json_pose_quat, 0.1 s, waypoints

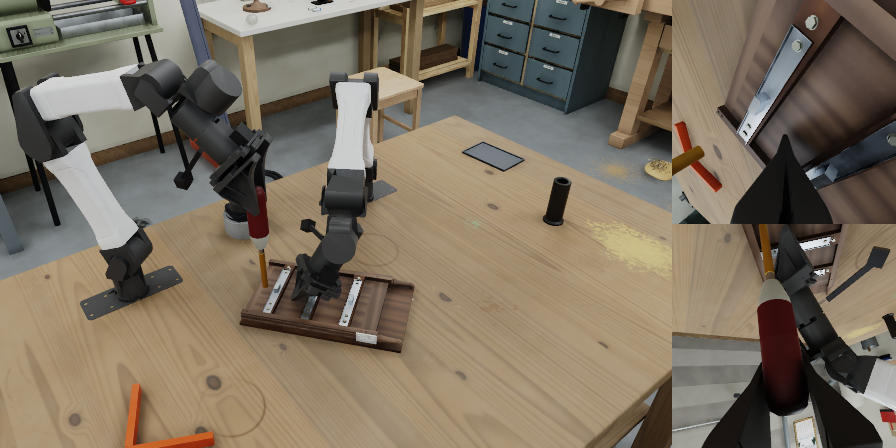R 290 -107 259, 54 46 -70, -66 75 -1, 35. L 303 -54 33, -10 -57 -81, 41 72 -56, 0. Camera 1027 -464 782, -67 47 -58, 59 81 -2
{"right": {"position": [0.290, -0.107, 0.259], "rotation": [0.361, -0.325, 0.864, 0.132], "gripper": 0.035}, "left": {"position": [0.303, -0.054, 0.033], "rotation": [0.018, 0.214, 0.928, -0.305], "gripper": 0.000}}

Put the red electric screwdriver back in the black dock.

{"right": {"position": [0.291, -0.120, 0.274], "rotation": [0.364, -0.322, 0.864, 0.132], "gripper": 0.030}, "left": {"position": [0.303, -0.051, 0.044], "rotation": [0.020, 0.219, 0.926, -0.307]}}
